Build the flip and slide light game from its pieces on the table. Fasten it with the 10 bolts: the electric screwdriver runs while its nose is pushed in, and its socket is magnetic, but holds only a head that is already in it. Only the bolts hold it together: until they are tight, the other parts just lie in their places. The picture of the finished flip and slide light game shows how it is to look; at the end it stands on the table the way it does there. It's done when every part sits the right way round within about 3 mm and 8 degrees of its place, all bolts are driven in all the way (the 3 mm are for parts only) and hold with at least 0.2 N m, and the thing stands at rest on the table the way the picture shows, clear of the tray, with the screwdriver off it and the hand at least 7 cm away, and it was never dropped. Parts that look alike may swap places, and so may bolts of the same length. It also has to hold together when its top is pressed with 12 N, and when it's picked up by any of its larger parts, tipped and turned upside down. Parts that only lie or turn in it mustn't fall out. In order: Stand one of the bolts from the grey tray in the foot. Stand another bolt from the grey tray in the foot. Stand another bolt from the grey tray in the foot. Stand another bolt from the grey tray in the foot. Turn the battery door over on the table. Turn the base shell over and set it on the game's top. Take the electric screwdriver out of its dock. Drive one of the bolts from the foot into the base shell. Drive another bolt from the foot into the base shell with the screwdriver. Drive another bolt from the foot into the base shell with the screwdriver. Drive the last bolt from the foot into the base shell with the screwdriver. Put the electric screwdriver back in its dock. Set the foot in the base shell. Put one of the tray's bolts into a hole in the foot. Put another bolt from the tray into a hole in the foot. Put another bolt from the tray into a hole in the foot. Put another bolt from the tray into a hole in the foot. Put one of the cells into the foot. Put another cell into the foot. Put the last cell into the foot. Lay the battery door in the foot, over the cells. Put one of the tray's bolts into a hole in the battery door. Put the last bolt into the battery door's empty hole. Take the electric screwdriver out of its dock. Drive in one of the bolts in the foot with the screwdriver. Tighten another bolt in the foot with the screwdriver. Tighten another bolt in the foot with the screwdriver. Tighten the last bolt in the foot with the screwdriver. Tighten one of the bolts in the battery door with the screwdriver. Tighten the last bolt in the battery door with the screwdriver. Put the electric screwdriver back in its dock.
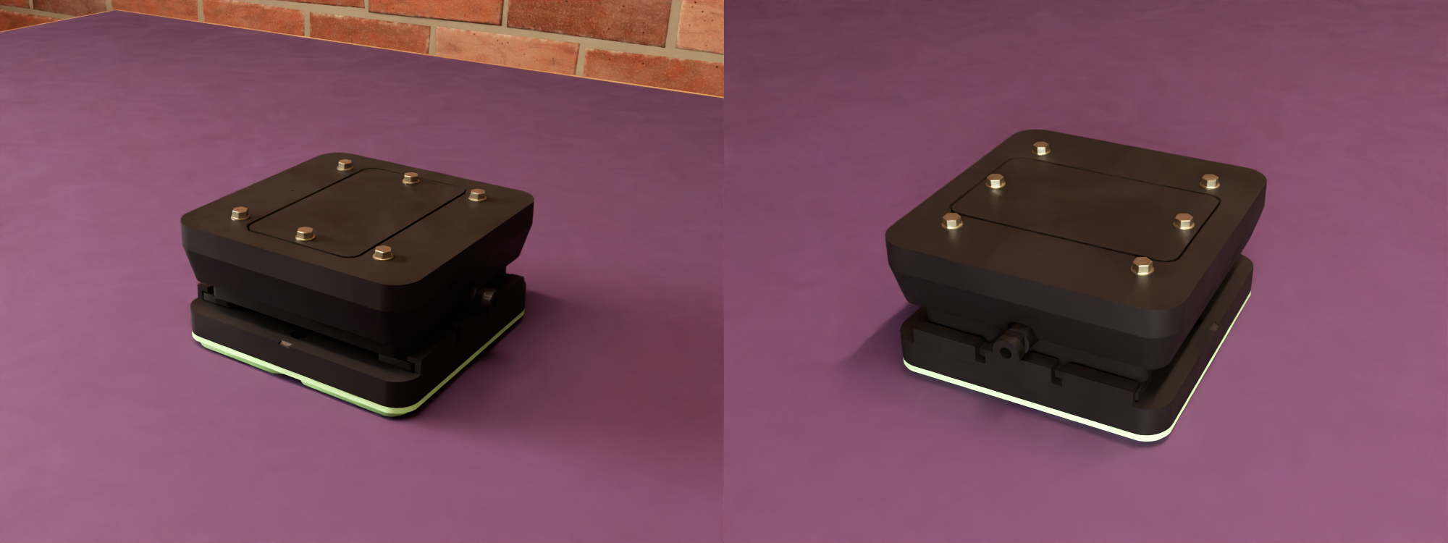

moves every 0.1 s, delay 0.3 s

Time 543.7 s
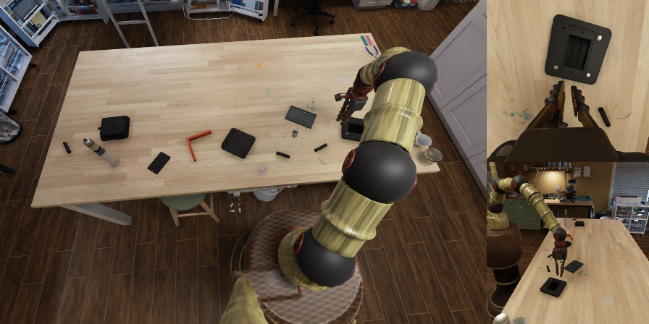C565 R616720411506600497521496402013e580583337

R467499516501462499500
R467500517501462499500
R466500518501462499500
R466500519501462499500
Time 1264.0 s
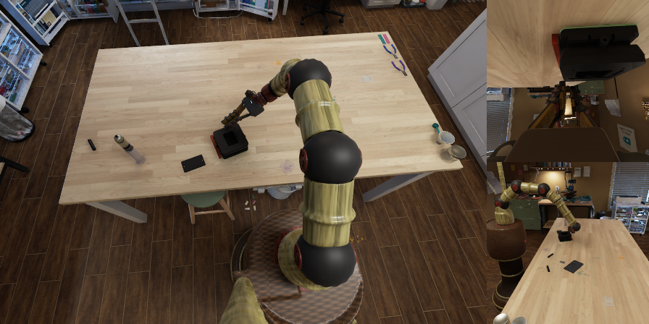C565 R478710396422553465541500409008e536592347

R498494479510499478500
R498496478510500478500
R499496479510500477500
R499497479510500477500
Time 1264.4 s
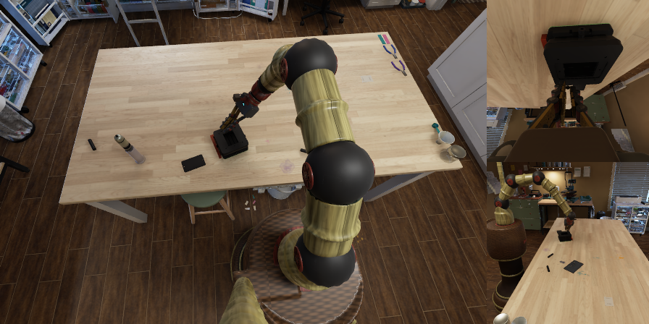C565 R477708389440575474540500409008e531576338

R498498479510500478500
R498498479509500478500
R498499479509500478500
R497502481509500479500
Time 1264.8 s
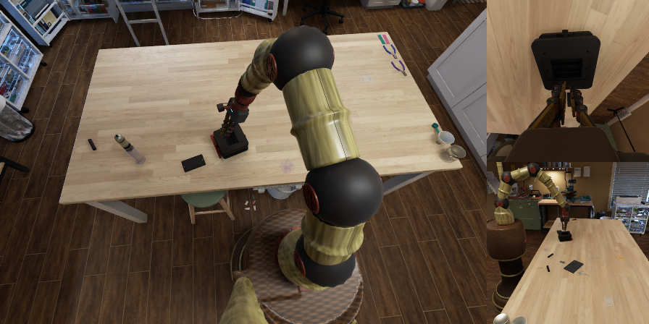C565 R477707381467593486540501408008e521562325

R497505482509500481500
R499506488506500487500
R501505493503500494500
R502504497
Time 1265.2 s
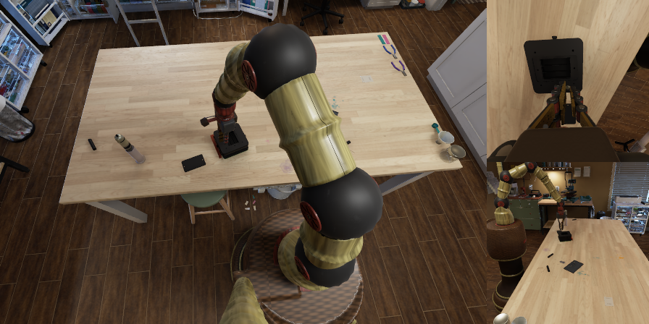C565 R476708372499600501540501409008e508556314

R502503498
R502503498
R501502498
hold
